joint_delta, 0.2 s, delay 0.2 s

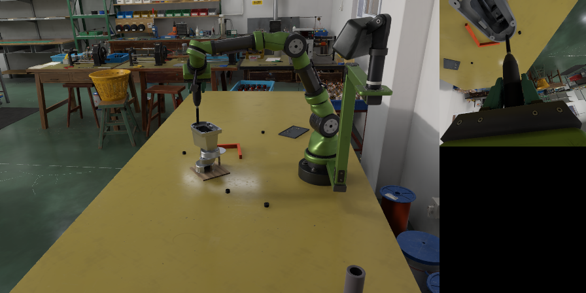R joints -21 20 -8 75 -71 100 62, 474 -25 334, 20 -65 -73, 96 28 2, 37. Camera 173 1244 648, 16 -91 -39, -99 -16 -4

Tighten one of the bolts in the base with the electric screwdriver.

R530506502480541497462490
